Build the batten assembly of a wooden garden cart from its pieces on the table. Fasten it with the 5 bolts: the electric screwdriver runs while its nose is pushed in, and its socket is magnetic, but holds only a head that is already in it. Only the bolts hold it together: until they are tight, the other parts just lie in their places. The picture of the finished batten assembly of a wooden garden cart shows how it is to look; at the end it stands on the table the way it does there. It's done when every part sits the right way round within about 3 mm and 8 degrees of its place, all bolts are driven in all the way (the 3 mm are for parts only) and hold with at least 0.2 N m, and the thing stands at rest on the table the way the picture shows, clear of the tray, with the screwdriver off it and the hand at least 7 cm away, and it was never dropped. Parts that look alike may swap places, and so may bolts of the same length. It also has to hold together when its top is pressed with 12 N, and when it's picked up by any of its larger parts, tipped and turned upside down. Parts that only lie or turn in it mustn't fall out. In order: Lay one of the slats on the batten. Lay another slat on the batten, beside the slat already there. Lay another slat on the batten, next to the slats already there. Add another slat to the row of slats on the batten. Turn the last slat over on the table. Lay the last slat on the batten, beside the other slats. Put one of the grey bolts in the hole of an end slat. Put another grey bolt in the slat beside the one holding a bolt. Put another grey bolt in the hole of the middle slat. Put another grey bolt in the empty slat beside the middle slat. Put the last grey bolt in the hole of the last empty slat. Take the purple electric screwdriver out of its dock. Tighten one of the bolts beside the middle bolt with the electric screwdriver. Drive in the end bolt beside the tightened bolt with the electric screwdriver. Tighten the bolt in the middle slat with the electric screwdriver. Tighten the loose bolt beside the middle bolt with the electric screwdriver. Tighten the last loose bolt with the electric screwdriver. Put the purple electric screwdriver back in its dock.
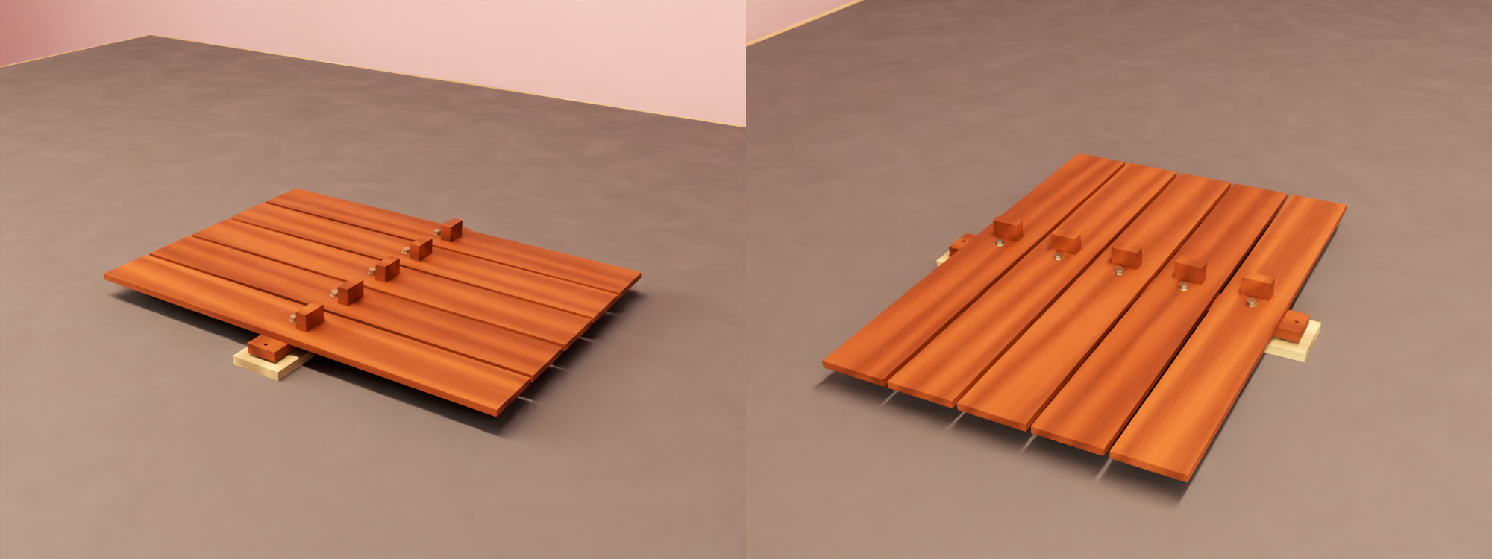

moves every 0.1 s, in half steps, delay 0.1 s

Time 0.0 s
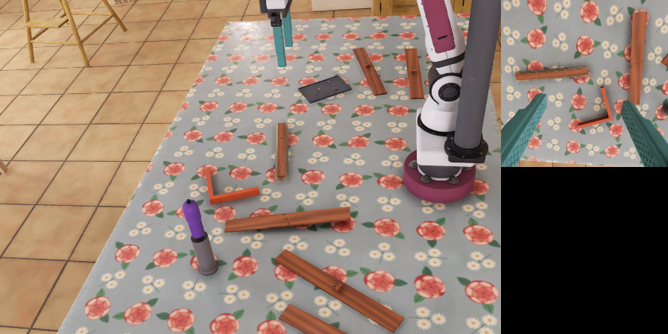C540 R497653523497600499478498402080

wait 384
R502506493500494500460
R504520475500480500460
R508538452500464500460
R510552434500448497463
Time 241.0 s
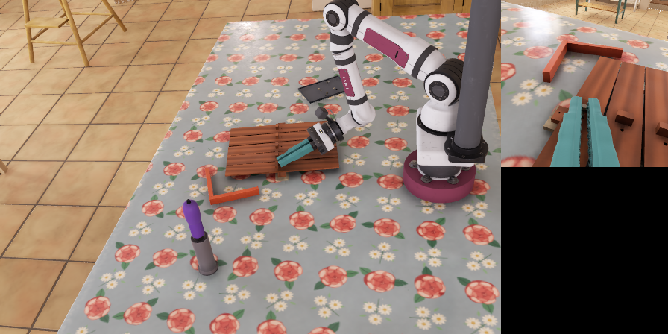C540 R484737532409535477476500597006

R500504500
hold
R501504499
hold
R501506501
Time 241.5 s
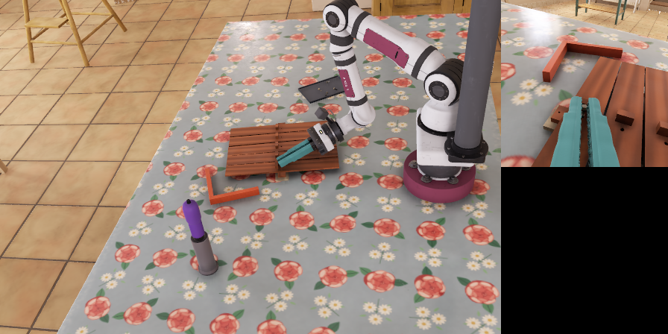C540 R484737532409535477476500597006

R500506500
R500508500
hold
hold
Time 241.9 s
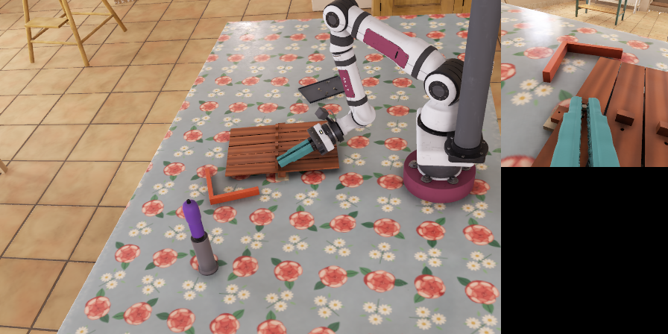C540 R484737532409534477475500597006

hold
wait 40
R501504499
R501498499
hold
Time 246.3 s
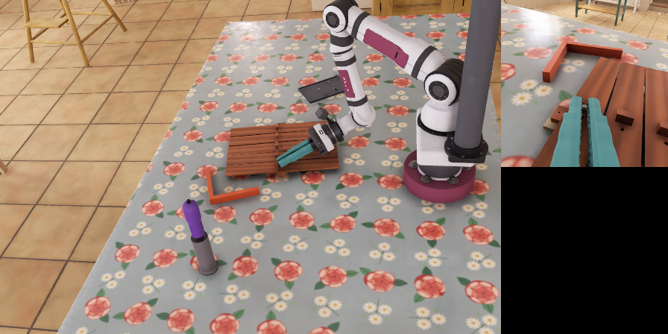C540 R484737532409535477476500597006

hold
hold
R501502501
hold
R501502501
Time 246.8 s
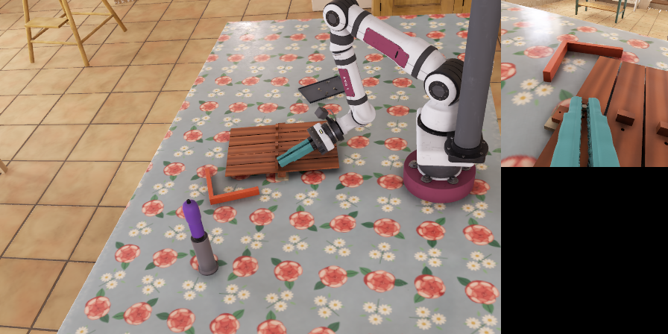C540 R484737532409535477476500597006

R500502500
hold
hold
R499502499
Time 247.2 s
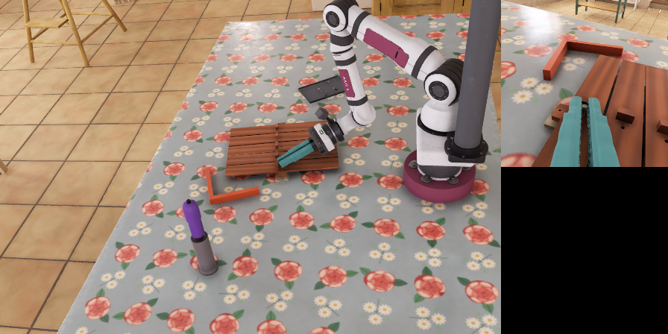C540 R485737532409535477476500597006

hold
R500502500
hold
hold
hold
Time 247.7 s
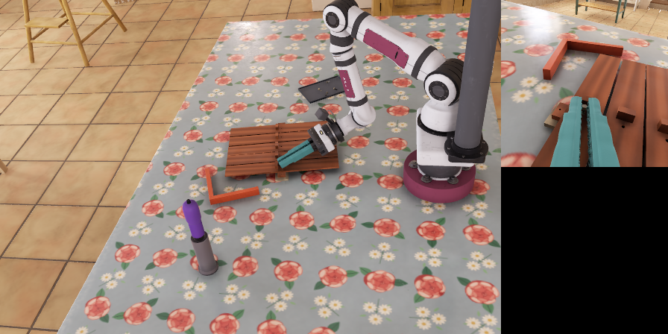C540 R484738532409535477476500597006

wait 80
R500502500
R500502500500500500514
R500502500500500500507
R500500500
hold
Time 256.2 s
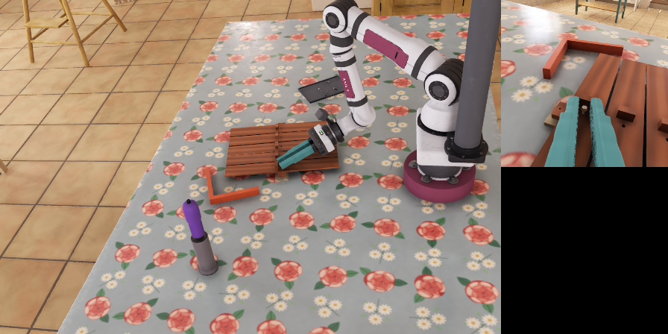C540 R484738532409535477476500597019

hold
hold
R507494502
R521480505
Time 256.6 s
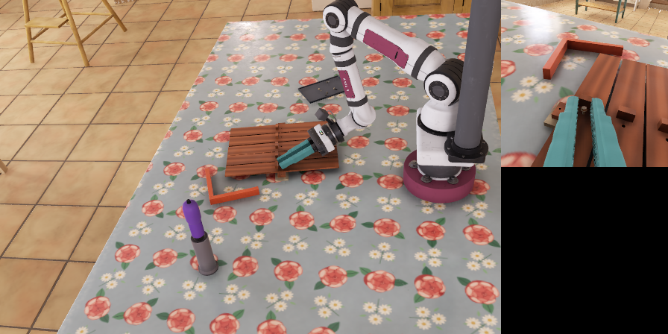C540 R485737532409535477476500597013

R533460513497502500500
R537438520492502500504
R534434537479504501500
R535458565458508498500
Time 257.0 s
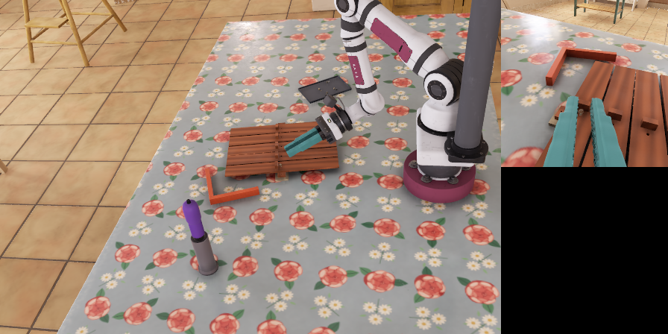C540 R492727537409534477478506597017

R539486589442508496497
R541502601444502492500
R542508605454494485500
R544510607466488477500
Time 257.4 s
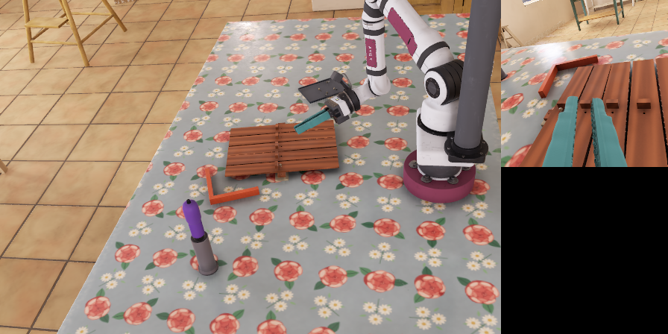C540 R500726556410529466480542588014

R544510607479484468500
R544512604489482458500
R544512604497484446500
R544510607504490436500
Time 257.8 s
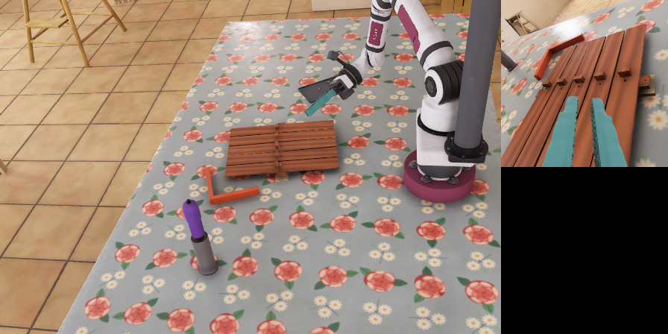C540 R509728576426546452483557580014

R543510609510496431500
R543510609513506426500
R543512609519516423500
R543512609525526423500
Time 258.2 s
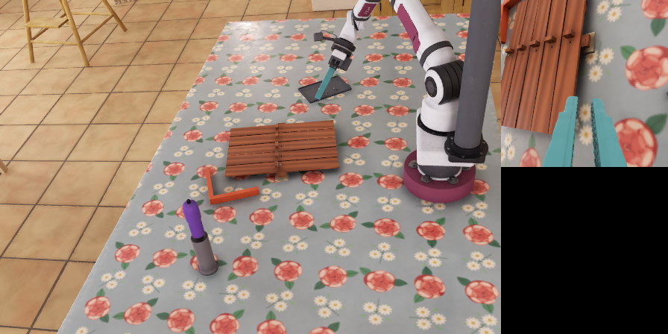C540 R519730598458580457513553584014

R542510608530534426500
R541510609534540431500
R539512605537542436500
R533522589535540449500
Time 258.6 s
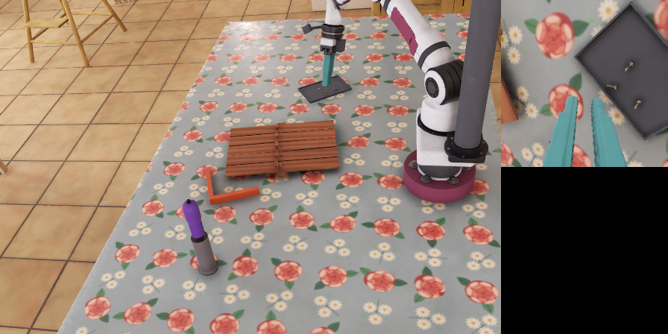C540 R528732619494598481553519583014

R524532568528532466500
R513536537519516482500
R505530514509506492500
R501516504
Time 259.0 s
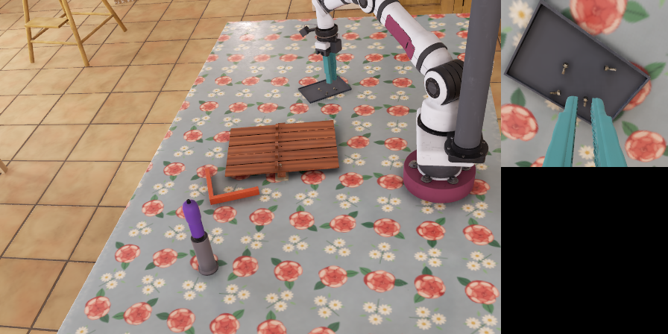C540 R531738627508599494566500575014

hold
hold
hold
hold
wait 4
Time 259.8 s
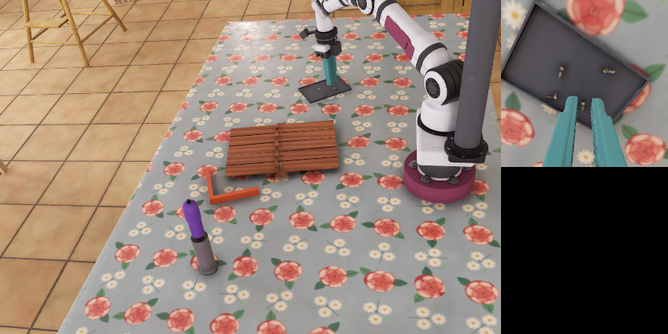C540 R531738628508600494566499575014

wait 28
R502510496
R505524493
R505530493
R504524496
R501514499
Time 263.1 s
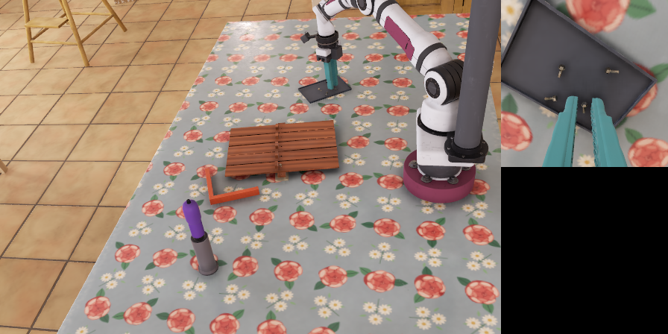C540 R532743627508599494566499575014

hold
R500504500
R500504500500500500486
hold
hold
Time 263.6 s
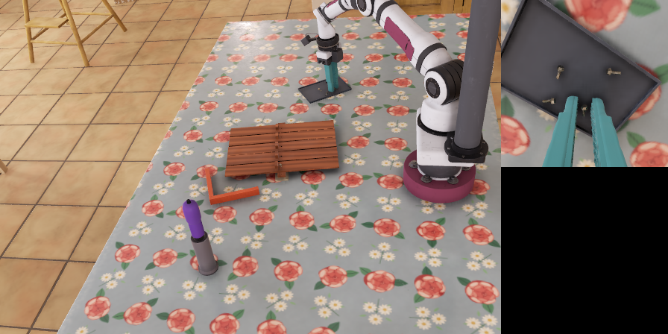C540 R532744627508600494566499575012

hold
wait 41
R499502499
R499482499499498501500
R499458496
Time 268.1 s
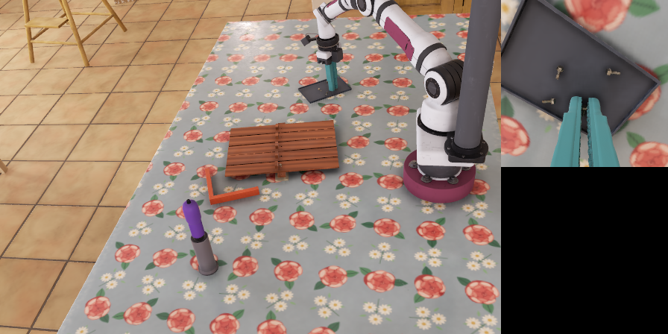C540 R532743627508600494566499575006

R488444475491488514500
R474446451479476527500
R459460426468466545500
R450474410465460559500
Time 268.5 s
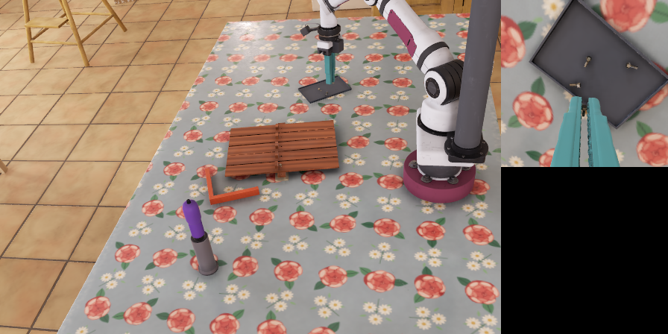C540 R527733618492598483553518583006

R446484403469462569500
R446486403471466575500
R450488402477476578500
R453486402483484579500
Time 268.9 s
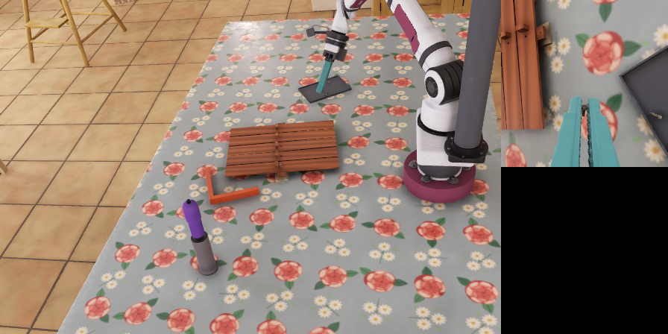C540 R516730599453579460514551585006

R453486405490494575500
R452486406493504572500
R452488406499512564500
R454490406505518555500
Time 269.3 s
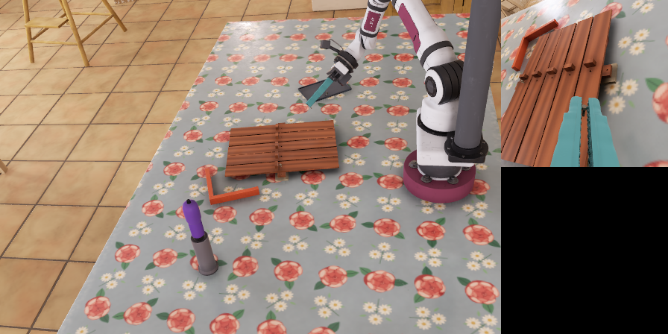C540 R506728579421546459489554583006

R454492406515518543500
R454490406523516534500
R456490408533512521500
R456492408542506513500
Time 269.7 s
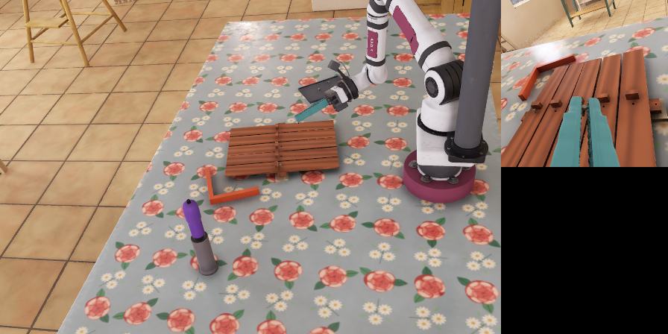C540 R497726561408531476488537592006

R456500410551500508500
R455510419552494504500
R463528439540492502500
R470542462524494502500
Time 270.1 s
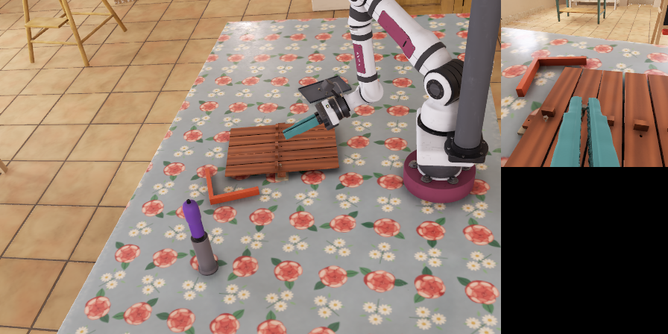C540 R488728545408535485486505599006

R479544484511496500500
R486536494
R493522498501500499500
hold
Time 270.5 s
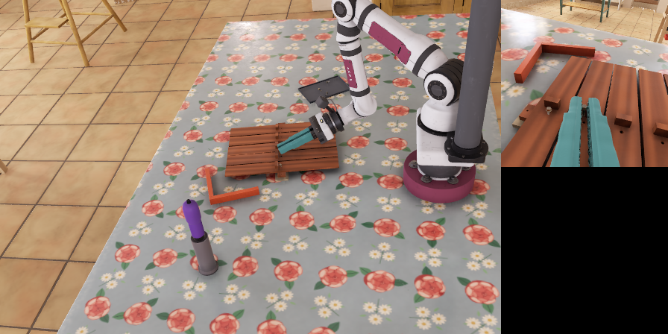C540 R485735543408535485484500599006

hold
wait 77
R501500501
R501502504
hold
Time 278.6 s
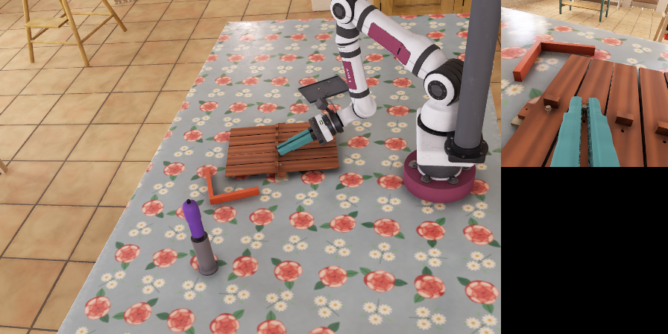C540 R485735543408535485484500599006

R501504501
R500504500
R500506500
hold
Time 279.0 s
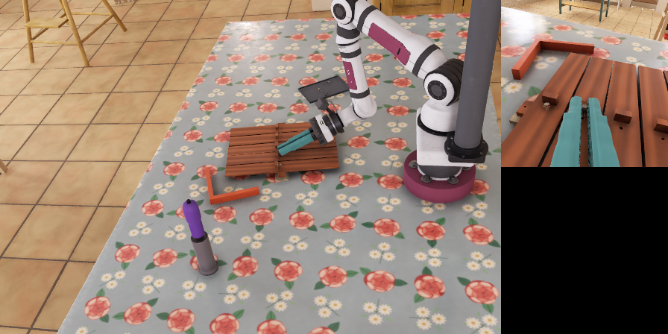C540 R485736543408535485484500599006

R500504500
R500504500
hold
R500502500
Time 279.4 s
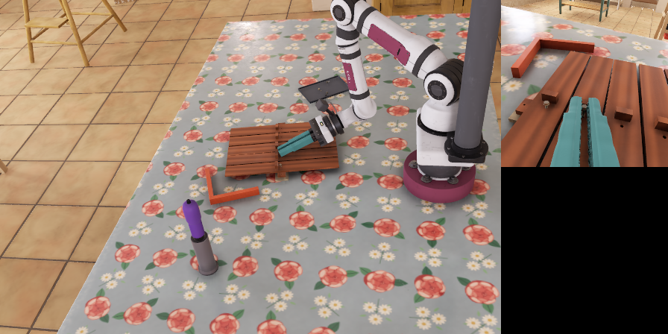C540 R485737543408535485484500599006

hold
R500502500
R499502501
hold
R500502500
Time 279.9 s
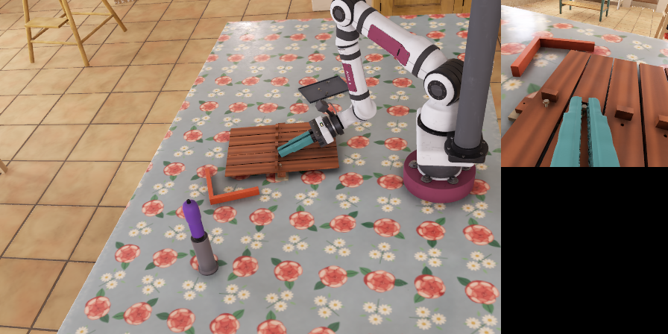C540 R485737543408535485484500599006

hold
hold
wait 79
R500502500
R500504500500500500514
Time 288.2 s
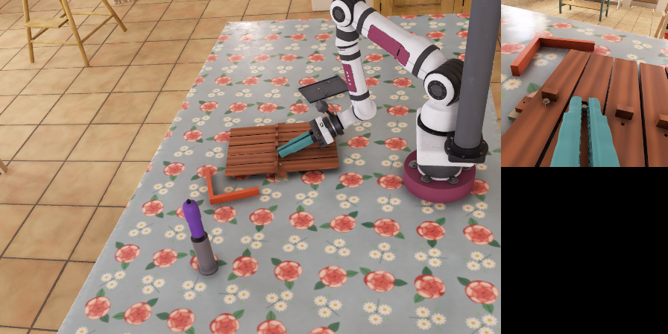C540 R485737543408535485484500599006

R500504500500500500507
hold
hold
hold
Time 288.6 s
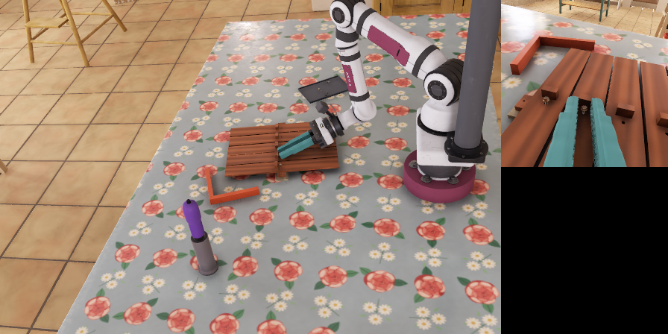C540 R485738543408535485484500599013

hold
R504496502
R520482504
R532462508499500501504
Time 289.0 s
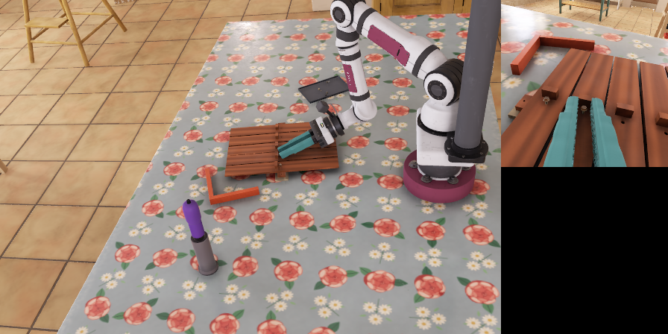C540 R487736543408535485484500599013

R533440513494502500500
R530434524482502501500
R530452554459504502497
R531480581439504502500
